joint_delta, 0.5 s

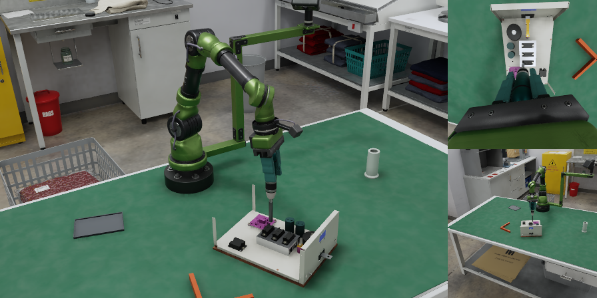R joints -21 15 -17 95 -12 75 125, 431 66 222, 14 7 -99, 58 -81 2, 31. Camera 1417 -569 905, -79 40 -46, 47 88 -4

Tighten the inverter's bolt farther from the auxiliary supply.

R500505501504505490503469
